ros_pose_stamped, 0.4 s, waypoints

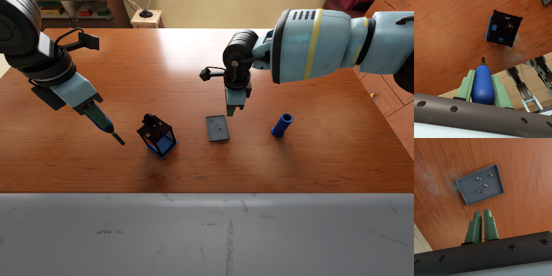R 531 -77 867, 0 0 -100, 100 0 0, 7. L 409 252 993, 0 0 -100, -61 -79 0, 31. Base. Head 0 60. Camera 179 0 1299, 50 0 -87, 0 -100 0
right_pose: {position: {x: 0.5310, y: -0.0773, z: 0.8670}, orientation: {x: 0.706, y: 0.708, z: 0.001, w: 0.001}}
right_gripper: {position: 0.0065}
left_pose: {position: {x: 0.4095, y: 0.2519, z: 0.9931}, orientation: {x: -0.947, y: 0.321, z: 0.000, w: 0.001}}
left_gripper: {position: 0.0313}
base: {forward: 0.0000, left: 0.0000, turn_left: 0.000}
head: {pan: 0.000, tilt: 1.048}

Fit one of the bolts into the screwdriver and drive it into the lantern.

right_pose: {position: {x: 0.5317, y: -0.0671, z: 0.8303}, orientation: {x: 0.549, y: 0.831, z: -0.014, w: 0.082}}
right_gripper: {position: 0.0083}
left_pose: {position: {x: 0.4093, y: 0.2519, z: 0.9939}, orientation: {x: -0.947, y: 0.321, z: -0.001, w: 0.002}}
left_gripper: {position: 0.0000}
base: {forward: 0.0000, left: -0.0002, turn_left: 0.000}
head: {pan: -0.003, tilt: 1.045}
